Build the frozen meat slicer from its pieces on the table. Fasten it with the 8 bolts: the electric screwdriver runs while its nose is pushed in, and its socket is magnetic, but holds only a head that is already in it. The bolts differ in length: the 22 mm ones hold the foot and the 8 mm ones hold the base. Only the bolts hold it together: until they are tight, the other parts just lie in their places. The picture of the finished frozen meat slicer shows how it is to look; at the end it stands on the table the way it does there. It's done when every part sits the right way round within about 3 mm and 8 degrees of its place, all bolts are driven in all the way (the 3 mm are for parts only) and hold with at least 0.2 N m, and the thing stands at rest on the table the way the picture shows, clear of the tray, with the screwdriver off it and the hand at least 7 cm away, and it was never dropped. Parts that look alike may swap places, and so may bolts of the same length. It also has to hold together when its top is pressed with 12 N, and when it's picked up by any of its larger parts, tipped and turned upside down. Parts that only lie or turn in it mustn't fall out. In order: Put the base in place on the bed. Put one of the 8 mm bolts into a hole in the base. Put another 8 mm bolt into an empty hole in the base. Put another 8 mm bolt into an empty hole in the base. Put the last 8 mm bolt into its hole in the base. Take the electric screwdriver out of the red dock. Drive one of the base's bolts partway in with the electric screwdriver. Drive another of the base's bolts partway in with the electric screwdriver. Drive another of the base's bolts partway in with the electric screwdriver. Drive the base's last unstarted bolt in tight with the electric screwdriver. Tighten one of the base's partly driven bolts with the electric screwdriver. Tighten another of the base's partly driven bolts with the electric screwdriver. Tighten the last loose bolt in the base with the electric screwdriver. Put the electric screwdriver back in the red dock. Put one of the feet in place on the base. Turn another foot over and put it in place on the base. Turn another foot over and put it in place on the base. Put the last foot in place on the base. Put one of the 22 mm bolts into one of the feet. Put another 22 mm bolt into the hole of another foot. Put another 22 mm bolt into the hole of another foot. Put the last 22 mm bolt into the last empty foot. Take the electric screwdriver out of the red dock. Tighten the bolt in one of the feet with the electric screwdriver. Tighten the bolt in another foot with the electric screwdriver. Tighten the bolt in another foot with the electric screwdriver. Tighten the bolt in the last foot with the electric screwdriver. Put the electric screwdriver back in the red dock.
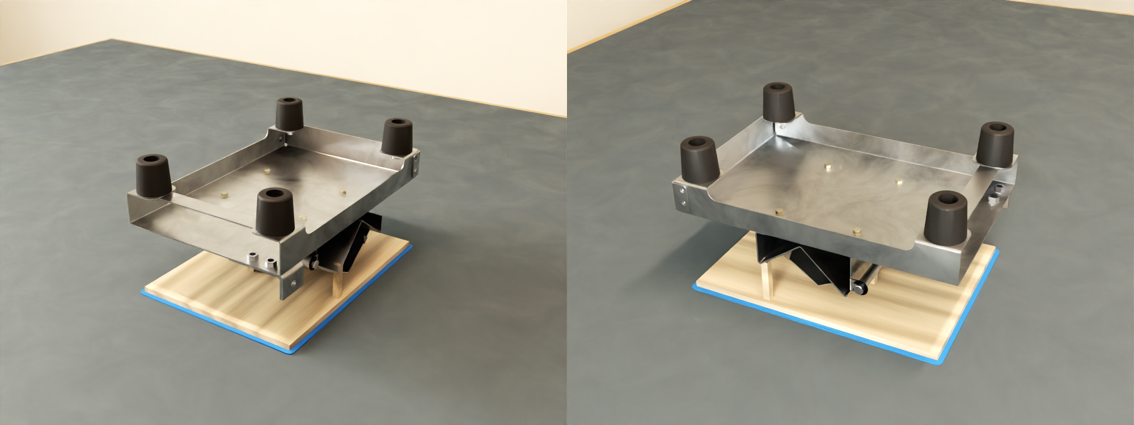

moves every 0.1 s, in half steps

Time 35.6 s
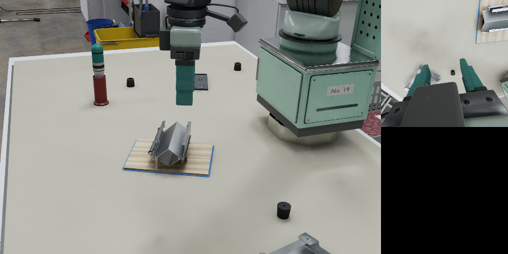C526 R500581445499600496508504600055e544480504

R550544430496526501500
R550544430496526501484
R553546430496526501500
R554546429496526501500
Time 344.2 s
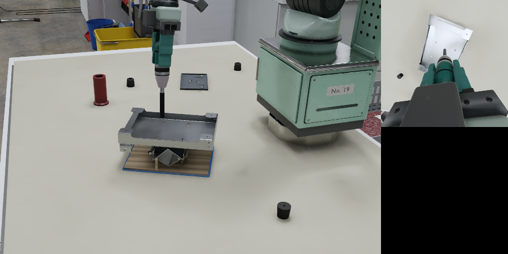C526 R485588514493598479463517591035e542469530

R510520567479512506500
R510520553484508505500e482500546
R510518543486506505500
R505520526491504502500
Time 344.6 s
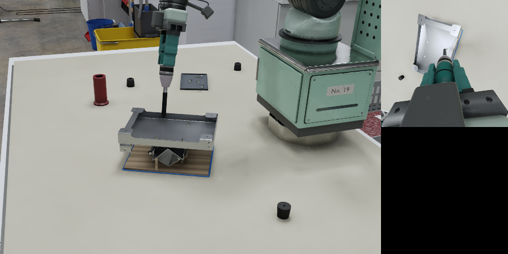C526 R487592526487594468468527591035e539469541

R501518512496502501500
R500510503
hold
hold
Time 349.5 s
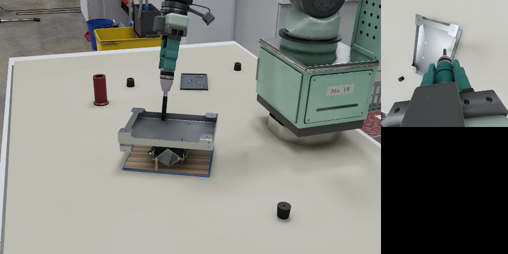C526 R487595527486593465469529590035e536470544

R501508502
R501508502
R500508500
R500506500
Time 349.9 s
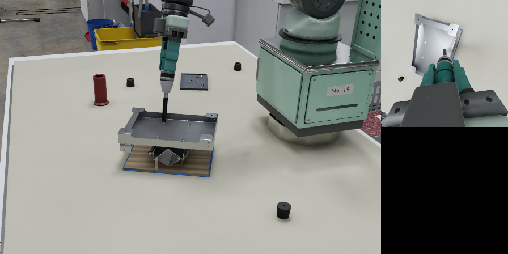C526 R487596527487593465469530590035e535471545

hold
R500506500
hold
hold
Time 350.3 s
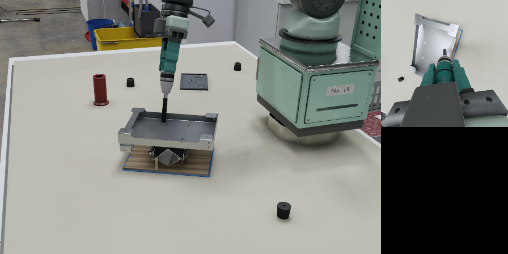C526 R487597527486592464469530590035e534471545

R499504496508500497500
R498504487515500496500
R498504477524500495500
R496504468531500494500
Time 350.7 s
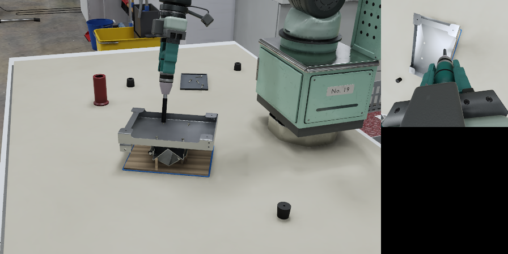C526 R486596524488595472469523592035e536471539

R496508465532500493500
R495510466531502494500
R496512471526502495500
R498514477520500497500
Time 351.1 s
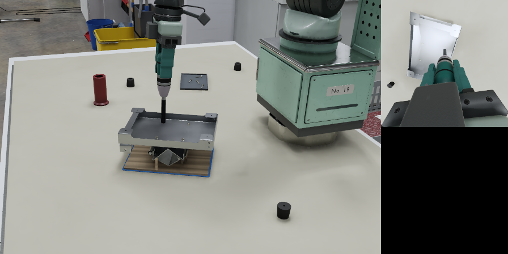C526 R485595517493599493470504595035e540473521

R500512487512500499500
R501510494
R500508500
hold
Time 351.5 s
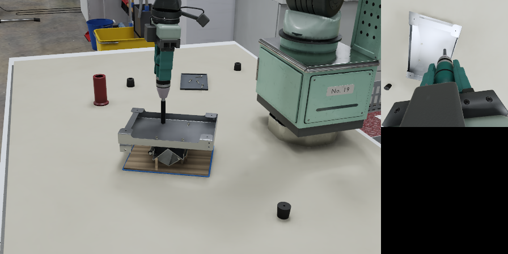C526 R485596516493600498470500595035e541474517

hold
hold
hold
Re486496528
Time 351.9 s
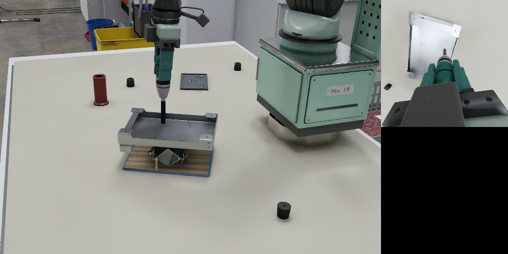C526 R485596516493600498470500595035e541474517

R502500499
R501494502
hold
R500500500
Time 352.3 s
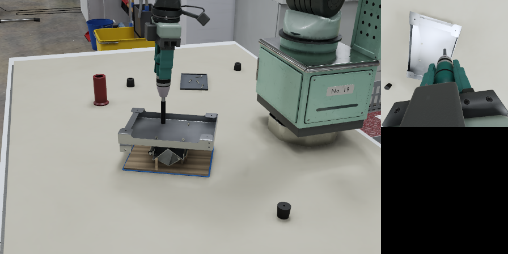C526 R485595516493600498470500595035e540473521

hold
hold
hold
hold
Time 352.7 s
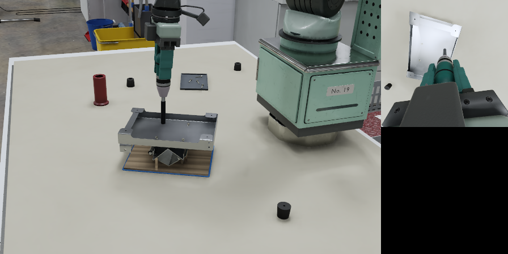C526 R485595516493600498470500595035e540473521

hold
hold
hold
hold
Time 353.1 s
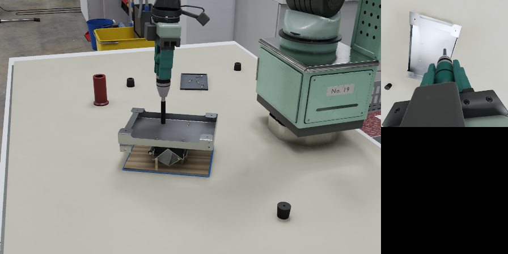C526 R485595516493600498470500595035e540473521

hold
hold
hold
hold
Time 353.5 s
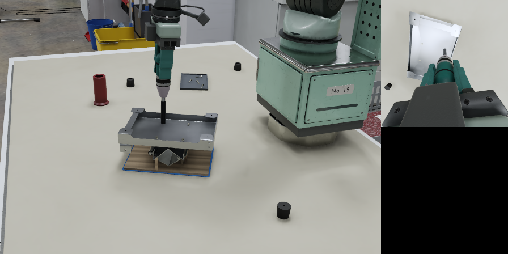C526 R485595516493600498470500595035e540473521

hold
hold
hold
hold
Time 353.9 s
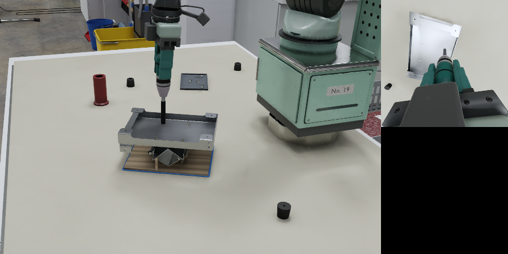C526 R485595516493600498470500595035e540473521

hold
hold
hold
hold
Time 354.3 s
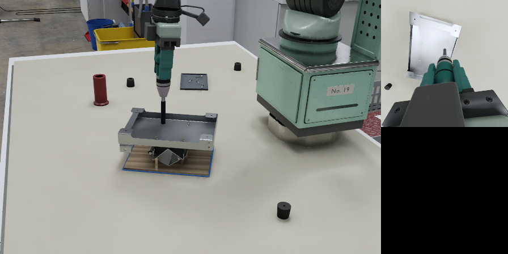C526 R485595516493600498470500595035e540473521

hold
hold
hold
hold
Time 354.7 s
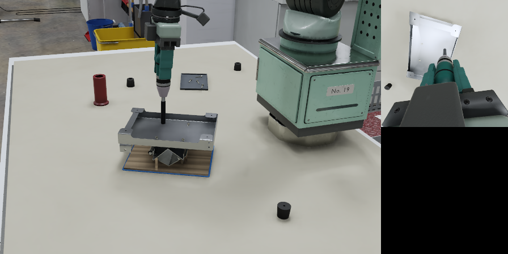C526 R485595516493600498470500595035e540473521

hold
hold
hold
hold
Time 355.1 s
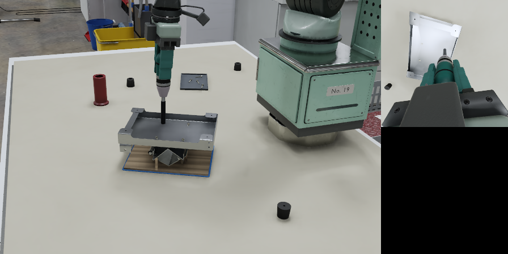C526 R485595516493600498470500595035e540473521

hold
hold
hold
hold
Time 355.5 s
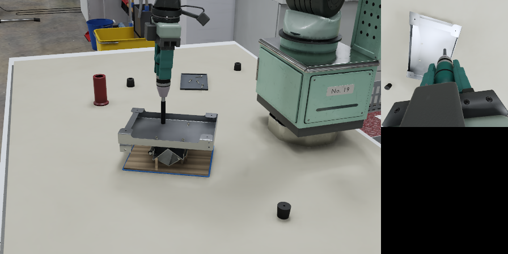C526 R485595516493600498470500595035e540473521

hold
hold
hold
hold
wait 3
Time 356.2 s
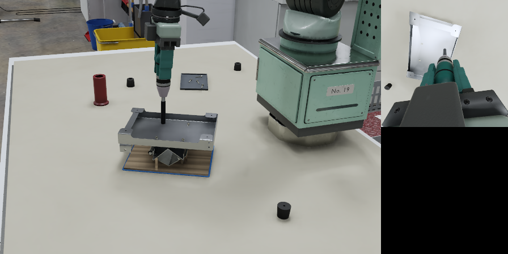C526 R485595516493600498470500595035e540473521

hold
hold
hold
hold
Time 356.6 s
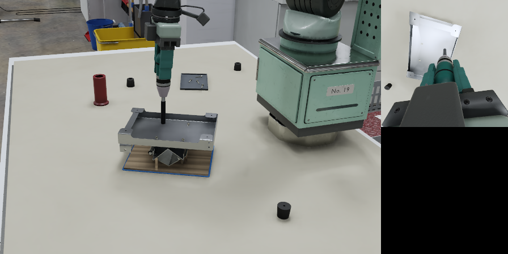C526 R485595516493600498470500595035e540473521

hold
hold
hold
hold
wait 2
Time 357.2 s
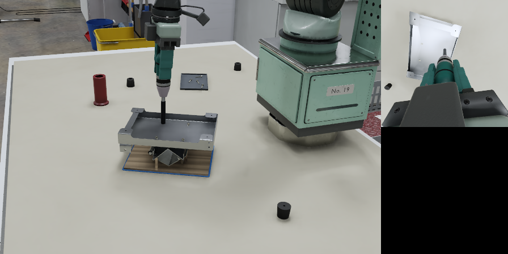C526 R485595516493600498470500595035e540473521

hold
hold
hold
hold
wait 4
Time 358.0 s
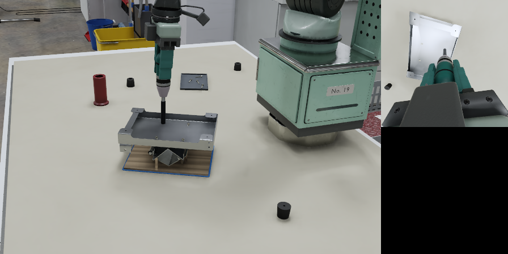C526 R485595516493600498470500595035e540473521

hold
hold
hold
hold
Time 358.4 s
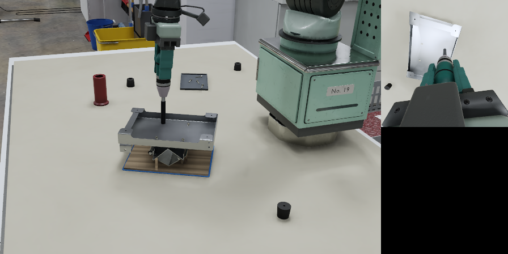C526 R485595516493600498470500595035e540473521

hold
hold
hold
hold
hold
